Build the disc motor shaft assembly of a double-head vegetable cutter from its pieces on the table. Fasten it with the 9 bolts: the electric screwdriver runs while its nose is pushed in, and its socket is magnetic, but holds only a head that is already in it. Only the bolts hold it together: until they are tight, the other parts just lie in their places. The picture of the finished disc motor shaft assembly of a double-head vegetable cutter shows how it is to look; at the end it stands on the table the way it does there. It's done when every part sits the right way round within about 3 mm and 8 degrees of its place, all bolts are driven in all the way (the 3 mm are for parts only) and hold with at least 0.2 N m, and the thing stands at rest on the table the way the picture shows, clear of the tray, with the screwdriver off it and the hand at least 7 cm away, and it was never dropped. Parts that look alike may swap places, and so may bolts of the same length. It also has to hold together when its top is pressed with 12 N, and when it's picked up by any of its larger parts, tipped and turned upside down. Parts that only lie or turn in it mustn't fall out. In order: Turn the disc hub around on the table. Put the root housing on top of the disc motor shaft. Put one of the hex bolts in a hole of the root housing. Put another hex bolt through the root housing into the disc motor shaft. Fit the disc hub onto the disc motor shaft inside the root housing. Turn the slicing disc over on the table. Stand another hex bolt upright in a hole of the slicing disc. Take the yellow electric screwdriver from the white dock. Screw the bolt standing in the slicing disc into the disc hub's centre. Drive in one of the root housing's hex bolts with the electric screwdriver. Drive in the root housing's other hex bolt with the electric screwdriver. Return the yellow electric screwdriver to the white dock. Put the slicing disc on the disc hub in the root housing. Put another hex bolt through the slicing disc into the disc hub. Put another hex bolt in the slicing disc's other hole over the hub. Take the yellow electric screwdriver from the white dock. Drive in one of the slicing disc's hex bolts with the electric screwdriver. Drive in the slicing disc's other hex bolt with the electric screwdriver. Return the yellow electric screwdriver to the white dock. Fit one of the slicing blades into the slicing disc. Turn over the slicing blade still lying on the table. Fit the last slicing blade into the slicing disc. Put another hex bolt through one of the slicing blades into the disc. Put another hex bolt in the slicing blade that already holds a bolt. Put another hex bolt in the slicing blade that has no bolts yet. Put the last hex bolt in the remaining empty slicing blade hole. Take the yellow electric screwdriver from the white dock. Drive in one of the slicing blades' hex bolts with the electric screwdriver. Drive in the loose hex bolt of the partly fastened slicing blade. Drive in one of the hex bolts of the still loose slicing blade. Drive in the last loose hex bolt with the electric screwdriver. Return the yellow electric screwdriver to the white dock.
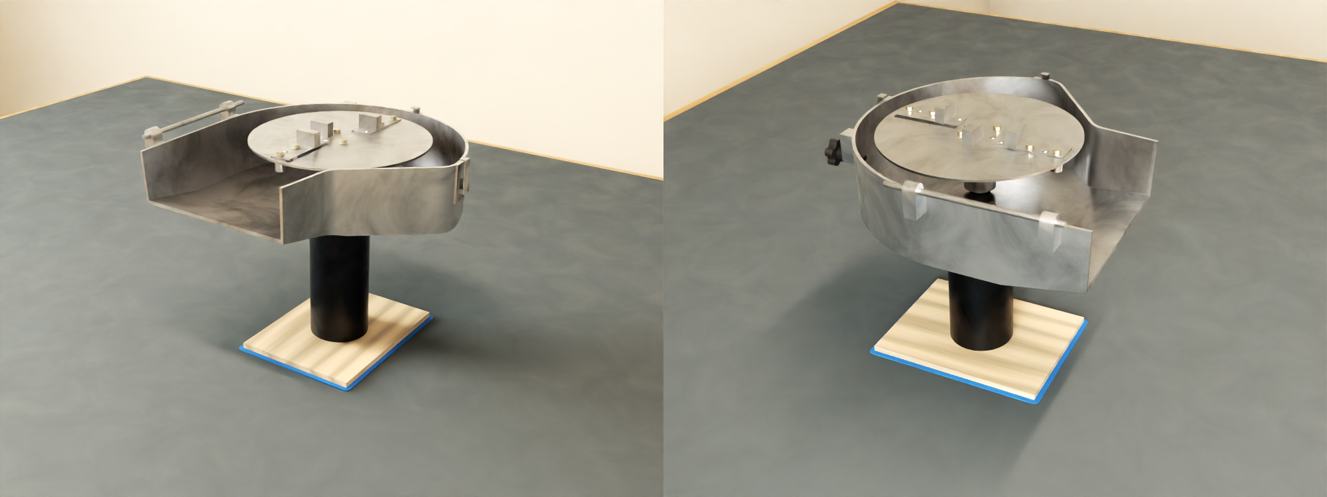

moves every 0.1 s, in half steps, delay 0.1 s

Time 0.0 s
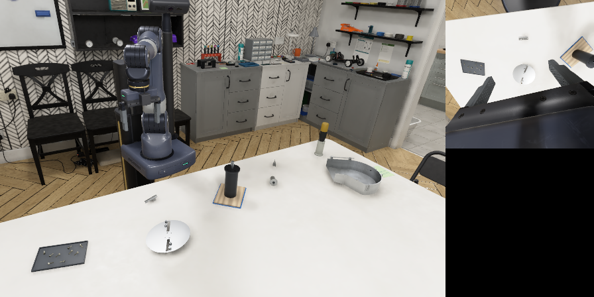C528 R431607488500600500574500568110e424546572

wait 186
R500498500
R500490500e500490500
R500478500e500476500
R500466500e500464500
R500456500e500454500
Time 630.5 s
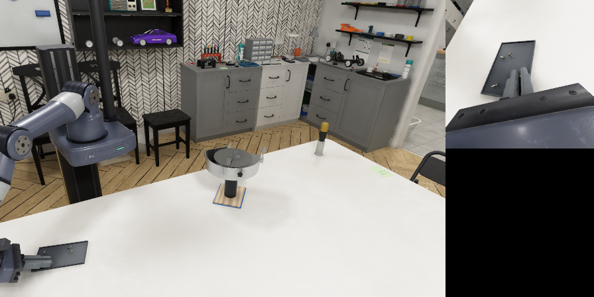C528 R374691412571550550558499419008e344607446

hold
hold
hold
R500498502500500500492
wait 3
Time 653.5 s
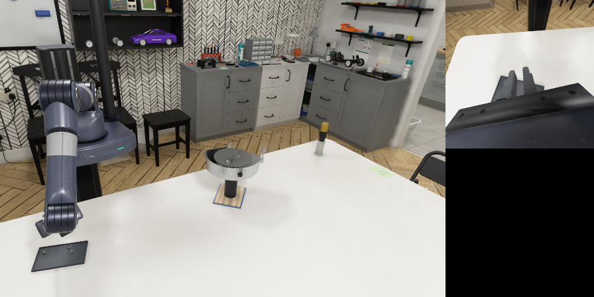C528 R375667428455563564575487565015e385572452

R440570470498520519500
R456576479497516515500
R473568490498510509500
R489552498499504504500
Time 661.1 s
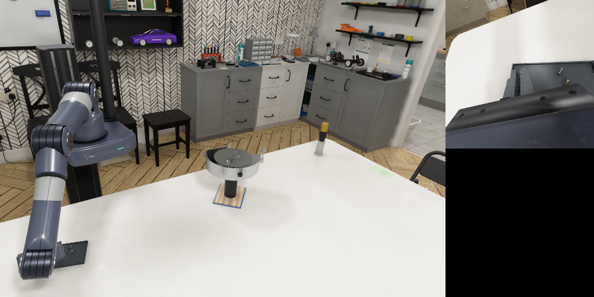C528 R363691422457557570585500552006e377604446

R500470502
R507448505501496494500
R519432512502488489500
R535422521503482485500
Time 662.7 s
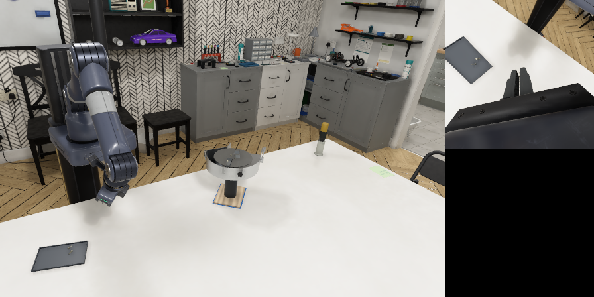C528 R412652447458579544518459590006e402548473

R592474545506460464500
R588476546505460466500
R593478549504460464500
R591480547506462464500
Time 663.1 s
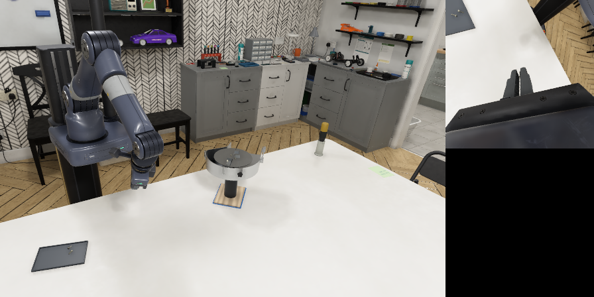C528 R433647457467587537479456587006e408541483

R595478546506462464500
R594474544504462464500
R593474547505462466500
R593476549505464468500
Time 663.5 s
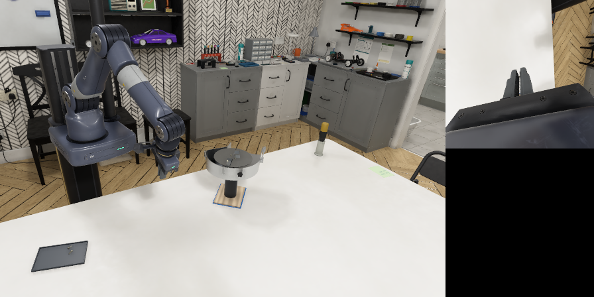C528 R454642467481593532443463574006e412538492

R595478550506468470500
R595480550506468470500
R591484549506470472500
R591488547504472474500
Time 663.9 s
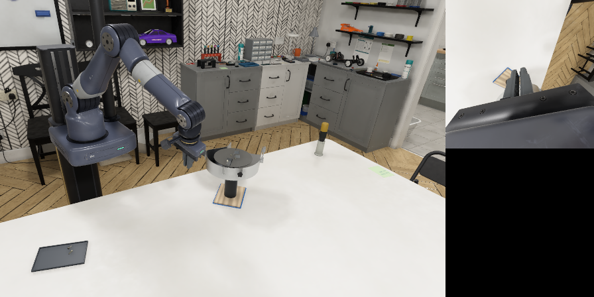C528 R475637478494594532419476554006e417538498

R594490544503474475500
R592494543503476477500
R583500543504480481500
R568508536503486485500
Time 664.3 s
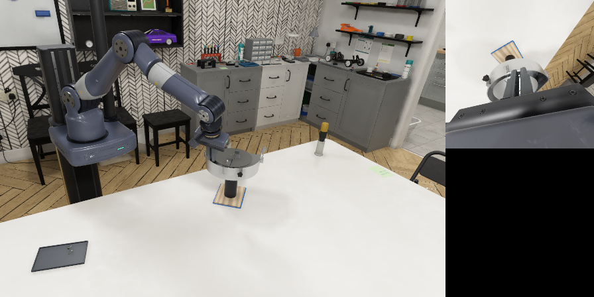C528 R496635488504594535407491535006e425544502

R543516525502490489500
R520526516501494494500
R506532507
R498528500
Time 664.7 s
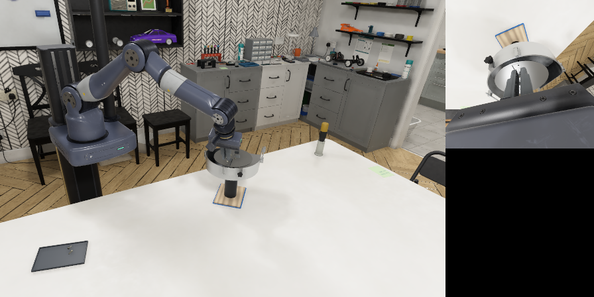C528 R507639494508593537404498527006e431551504

R496512499500500498500
hold
hold
hold
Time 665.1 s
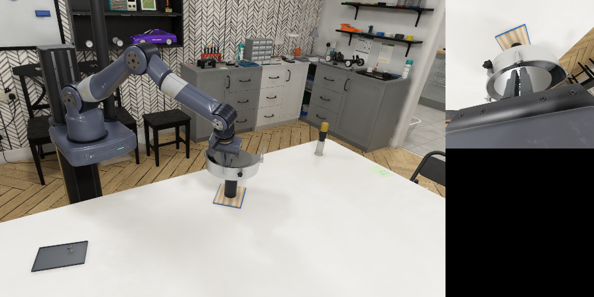C528 R507643495509593537404499526006e432552504

hold
hold
hold
hold
hold
hold
hold
R498498500
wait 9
R498502500
R498504500
R500502502
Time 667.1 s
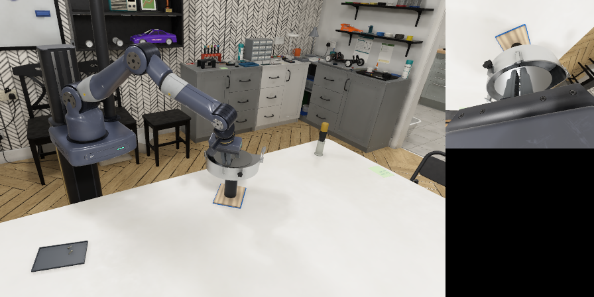C528 R508643495509593537404499526006e432552504

hold
R496498501
hold
hold
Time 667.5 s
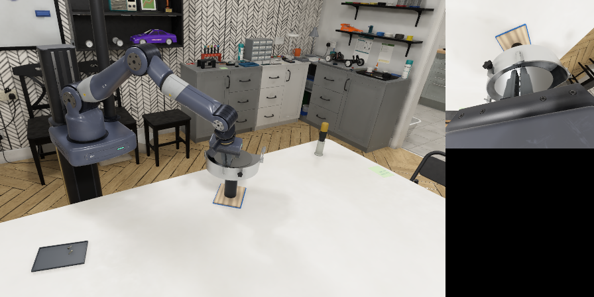C528 R508644495509593537404499526006e432553504

R498498498
hold
hold
R498498500
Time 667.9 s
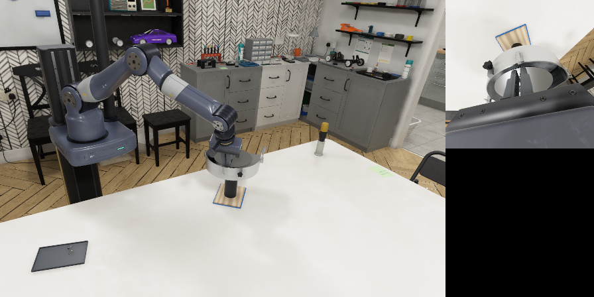C528 R508644495509593537404499526006e432553504

R498500502
R497502503
R496504501
R496506501
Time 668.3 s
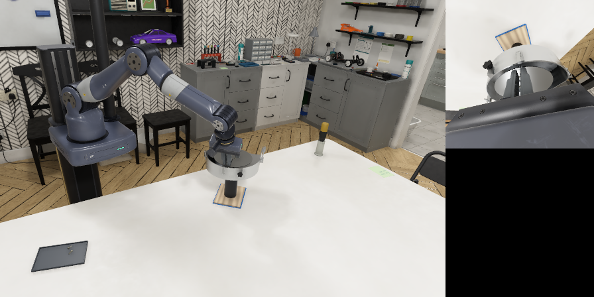C528 R508644495509593537404499526006e432553504

R498498500
R496498501
hold
hold
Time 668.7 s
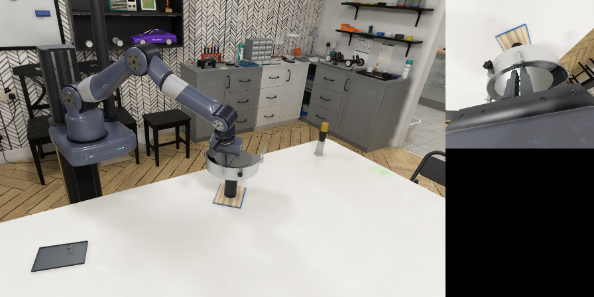C528 R508644495509593537404499526006e432553504

hold
hold
hold
hold
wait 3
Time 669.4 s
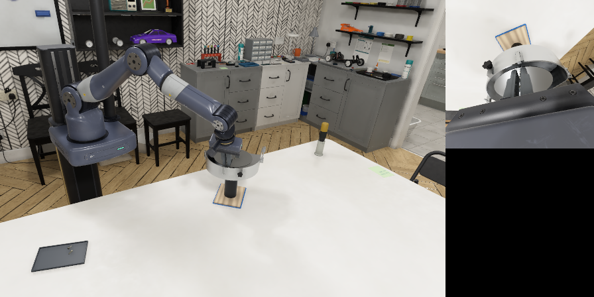C528 R508644495509593537404499526006e432553504

hold
hold
hold
hold
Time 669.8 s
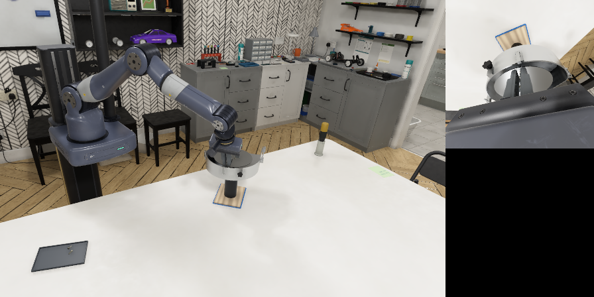C528 R508644495509593537404499526006e432553504

hold
hold
hold
hold
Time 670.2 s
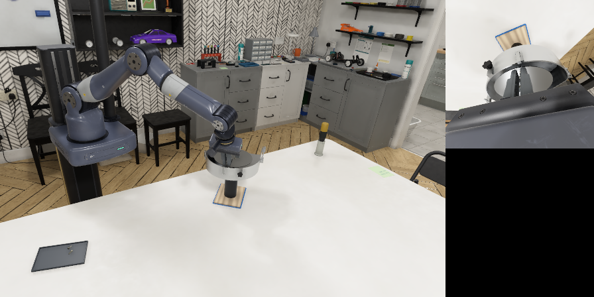C528 R508644495509593537404499526006e432553504

hold
hold
hold
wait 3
R496496499
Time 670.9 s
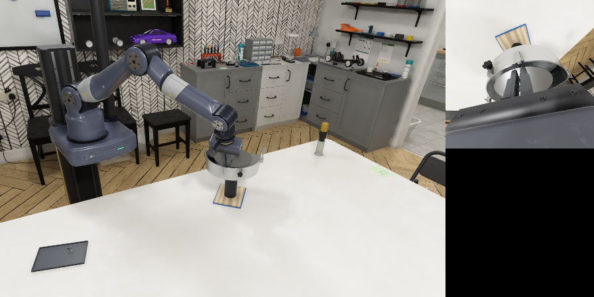C528 R508644495509593537404499526006e432553504

R493496497
hold
R496500499
hold
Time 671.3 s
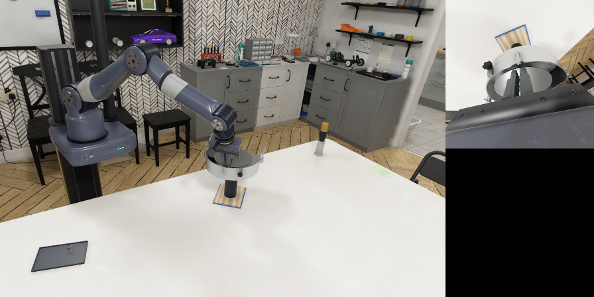C528 R507644495509593537404499526006e432552504

R496498501
hold
R498498500
hold
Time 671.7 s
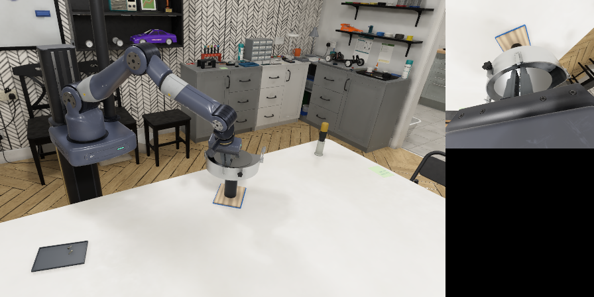C528 R507644495509593537404499526006e432552504

hold
R497498503
hold
R496498501
hold
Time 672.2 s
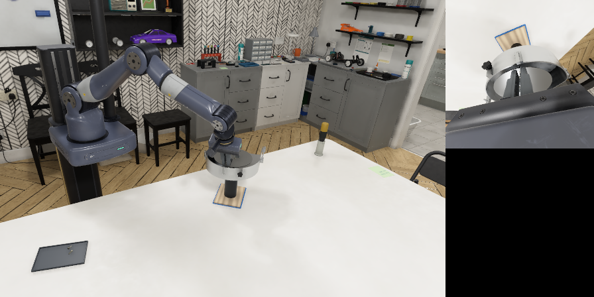C528 R507644495509593537404499526006e432552504

hold
hold
R498500498
R498502498
